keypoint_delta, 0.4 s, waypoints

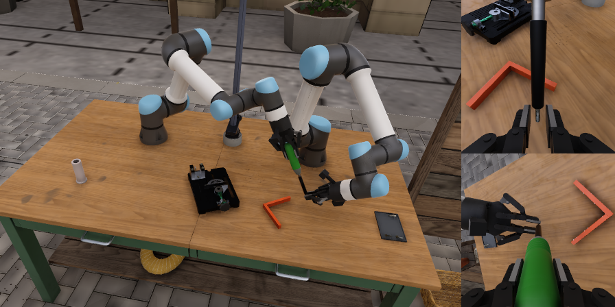R 260 774 1060, 41 87 -29, -81 49 32, 33. L 354 932 991, -63 62 46, 58 -1 81, 17. Camera 1048, 2 60 80, 100 -3 0

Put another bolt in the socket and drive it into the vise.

R449450521481516508496501506 L531474482505508495507510494
